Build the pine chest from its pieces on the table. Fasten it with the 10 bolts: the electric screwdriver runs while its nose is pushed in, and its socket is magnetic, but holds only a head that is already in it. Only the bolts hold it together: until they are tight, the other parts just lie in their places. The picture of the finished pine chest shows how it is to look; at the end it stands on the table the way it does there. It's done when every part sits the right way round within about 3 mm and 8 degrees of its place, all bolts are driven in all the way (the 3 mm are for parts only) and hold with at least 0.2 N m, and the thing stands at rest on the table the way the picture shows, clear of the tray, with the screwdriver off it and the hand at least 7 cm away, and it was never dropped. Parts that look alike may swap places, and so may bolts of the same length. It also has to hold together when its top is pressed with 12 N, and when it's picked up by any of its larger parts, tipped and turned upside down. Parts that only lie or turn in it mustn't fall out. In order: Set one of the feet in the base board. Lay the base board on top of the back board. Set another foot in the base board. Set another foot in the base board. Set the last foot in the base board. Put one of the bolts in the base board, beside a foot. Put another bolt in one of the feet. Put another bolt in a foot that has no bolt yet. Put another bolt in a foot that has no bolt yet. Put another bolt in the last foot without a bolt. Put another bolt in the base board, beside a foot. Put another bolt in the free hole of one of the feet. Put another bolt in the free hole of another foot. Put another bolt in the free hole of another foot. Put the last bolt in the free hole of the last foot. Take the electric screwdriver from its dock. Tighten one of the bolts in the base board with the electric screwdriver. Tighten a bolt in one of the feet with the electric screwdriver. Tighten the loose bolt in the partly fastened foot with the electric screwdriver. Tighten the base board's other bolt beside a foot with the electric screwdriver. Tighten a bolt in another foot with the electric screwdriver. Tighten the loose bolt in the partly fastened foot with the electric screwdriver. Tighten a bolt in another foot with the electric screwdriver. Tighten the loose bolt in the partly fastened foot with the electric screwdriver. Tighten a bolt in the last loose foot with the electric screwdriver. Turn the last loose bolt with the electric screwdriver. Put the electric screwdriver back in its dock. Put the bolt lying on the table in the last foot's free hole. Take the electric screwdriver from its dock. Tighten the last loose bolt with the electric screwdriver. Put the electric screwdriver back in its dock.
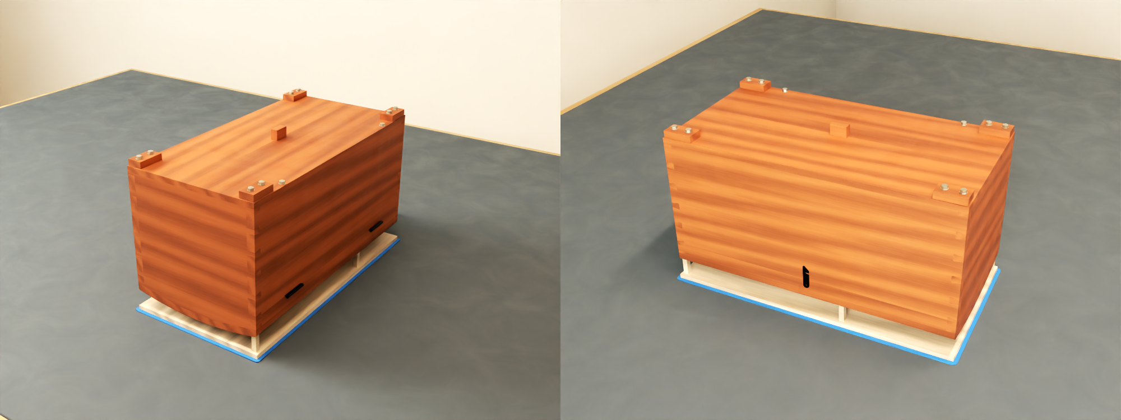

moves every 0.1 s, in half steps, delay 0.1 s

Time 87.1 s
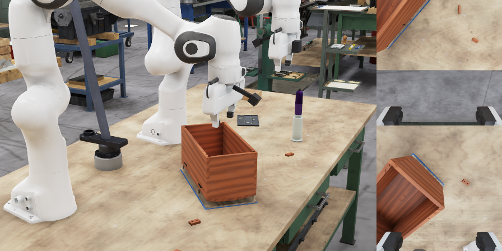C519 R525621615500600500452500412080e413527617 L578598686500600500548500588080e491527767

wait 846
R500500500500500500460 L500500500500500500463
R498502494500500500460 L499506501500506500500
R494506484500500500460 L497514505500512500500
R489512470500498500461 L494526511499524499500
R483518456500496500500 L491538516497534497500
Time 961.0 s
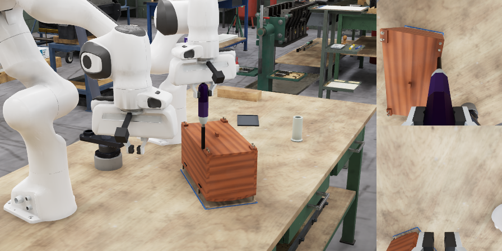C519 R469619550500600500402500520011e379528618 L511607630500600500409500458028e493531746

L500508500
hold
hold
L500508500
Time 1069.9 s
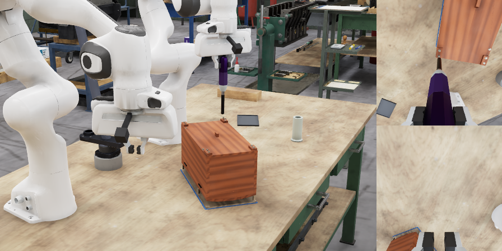C519 R469619550500600500402500520011e379528618 L530601701501600498409500458029e465533802

L503504495
L502504496
L501504499
L500506500
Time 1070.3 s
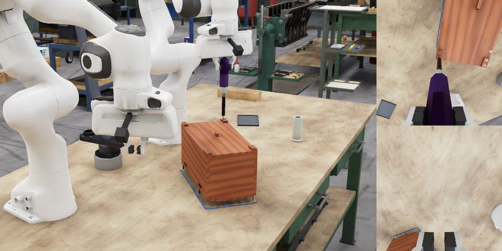C519 R469619550500600500402500520011e379528618 L531603700501600498409500458029e466532801

L500504500
L500502500
L500500500
L500502500
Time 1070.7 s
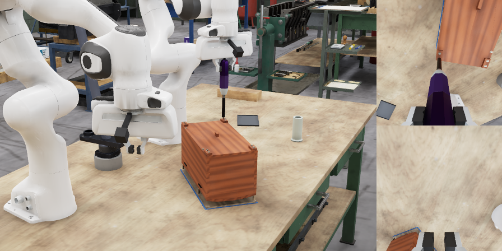C519 R469619550500600500402500520011e379528618 L531603700500600498409500458029e466532801

hold
hold
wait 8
L501502499
hold
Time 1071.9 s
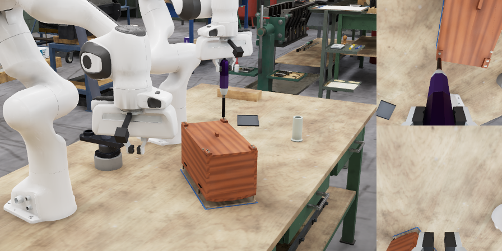C519 R469619550500600500402500520011e379528618 L531603700500600498409500458029e466532801

L501502501
L500502503
L497502503
L497502500
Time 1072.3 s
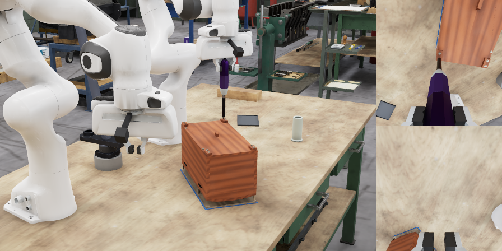C519 R469619550500600500402500520011e379528618 L531603700500600497409499458029e466532801

L497502497
L500502497
L501502499
hold
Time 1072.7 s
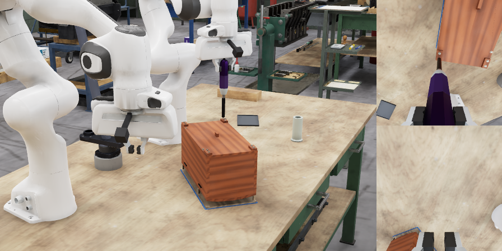C519 R469619550500600500402500520011e379528618 L531603700501600498409500458029e466532801

L501502501
L501504501
L500506500
L500508500
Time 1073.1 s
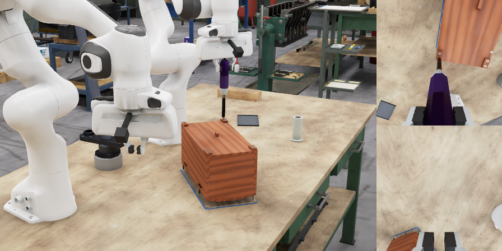C519 R469619550500600500402500520011e379528618 L531604700500600498409499458029e466532801

L500510500
L500510500
L500512500
L500508500
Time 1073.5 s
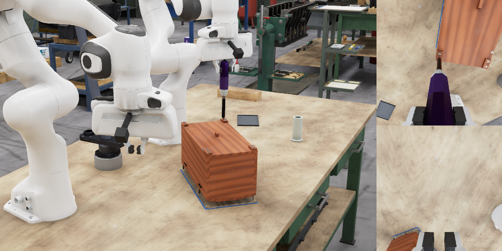C519 R469619550500600500402500520011e379528618 L531605700500600498409499458029e467532800

hold
L500506500
hold
L500508500
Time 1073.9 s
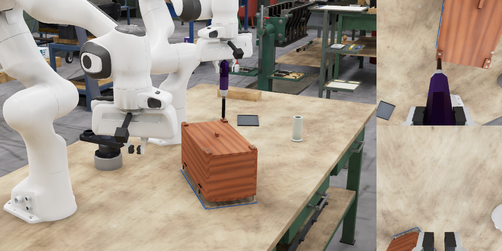C519 R469619550500600500402500520011e379528618 L531605700500600498409499458029e467532801

hold
hold
hold
hold
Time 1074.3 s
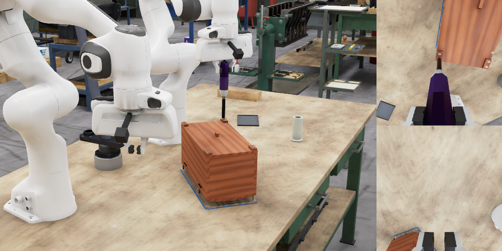C519 R469619550500600500402500520011e379528618 L531605700500600498409499458029e467532800

L500508500
hold
hold
hold
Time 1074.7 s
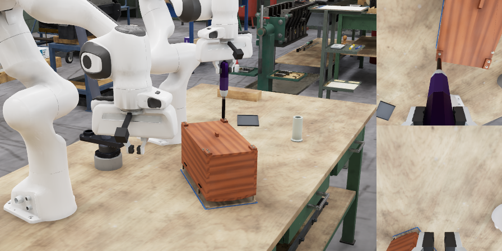C519 R469619550500600500402500520011e379528618 L531605700500600498409499458029e467532800

L500508500
hold
hold
hold
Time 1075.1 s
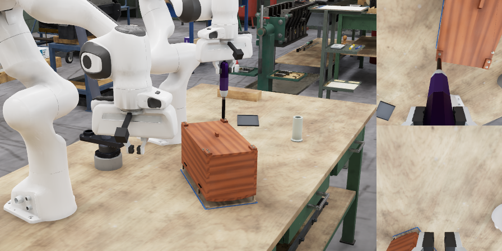C519 R469619550500600500402500520011e379528618 L531605700500600498409499458029e467532800

hold
L500508500
hold
hold
